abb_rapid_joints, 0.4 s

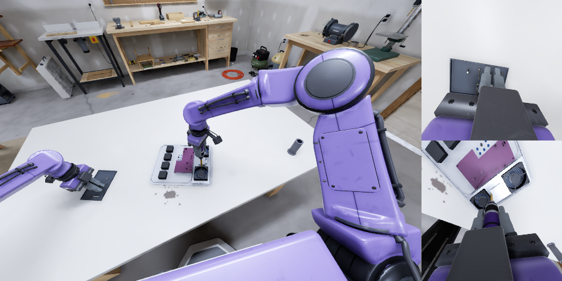R joints 133 7 38 94 -22 -64 16, 502 -57 154, 0 0 -100, 78 -63 0, 32. L joints 104 70 54 86 -43 -82 -76, 487 415 41, -7 -26 -96, -96 28 0, 9. Torso joints 700. Base. Camera 126 -17 653, 64 -15 -75, -22 -97 0
T_ROB_R: MoveAbsJ [132.7,6.8,38.3,93.9,-22.1,-64.4,15.9], vmax, fine, tool0;
T_ROB_R: g_MoveTo 32.2;
T_ROB_L: MoveAbsJ [103.9,69.8,53.6,85.7,-42.8,-81.7,-76.1], vmax, fine, tool0;
T_ROB_L: g_MoveTo 8.9;
Set_torso [700.4];
Set_base [0.0,0.0,0.0];

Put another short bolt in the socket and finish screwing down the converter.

T_ROB_R: MoveAbsJ [131.9,6.4,37.9,93.8,-22.6,-63.5,15.7], vmax, fine, tool0;
T_ROB_R: g_MoveTo 0.1;
T_ROB_L: MoveAbsJ [103.8,69.6,53.6,85.4,-42.6,-81.7,-76.2], vmax, fine, tool0;
T_ROB_L: g_MoveTo 9.4;
